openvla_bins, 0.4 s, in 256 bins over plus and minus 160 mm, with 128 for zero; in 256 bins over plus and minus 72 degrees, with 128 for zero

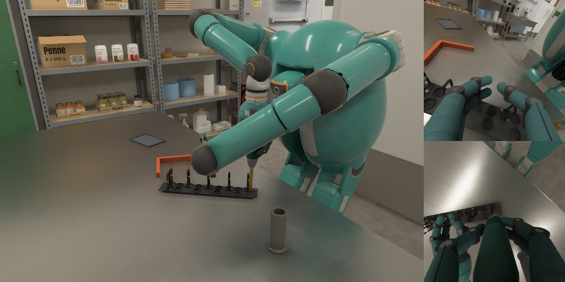R 120 25 902, -2 93 38, 95 14 -29, 25, tips 0 -22 145, 12 19 146, -12 22 146. L 6 73 959, 9 12 99, 97 -24 -6, 8, tips 0 13 146, 12 -12 147, -12 -12 146. Base. Camera 1259, -2 -93 -36

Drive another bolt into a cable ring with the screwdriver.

128 128 128 128 128 128 21 128 128 128 128 128 128 128 128 128 128 128 128 128 128 128 31 128 128 128 128 128 128 128 128 128 128 128 128
